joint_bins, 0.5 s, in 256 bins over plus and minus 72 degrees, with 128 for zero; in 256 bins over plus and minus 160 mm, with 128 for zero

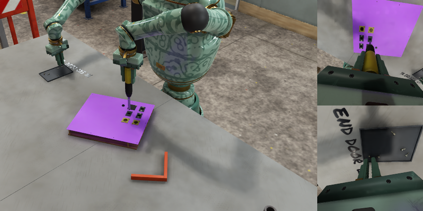R joints 66 77 -84 92 -120 79 -104, 409 -495 30, -4 0 -100, 99 14 -4, 9. L joints 126 19 -121 113 129 -73 126, 412 66 209, -1 0 -100, 40 -91 0, 30. Torso joints 298. Base. Camera 1139 922 972, -57 -53 -63, -71 71 4

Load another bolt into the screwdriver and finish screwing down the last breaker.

133 120 125 120 123 145 119 22 128 128 128 128 128 128 128 46 128 128 128 128
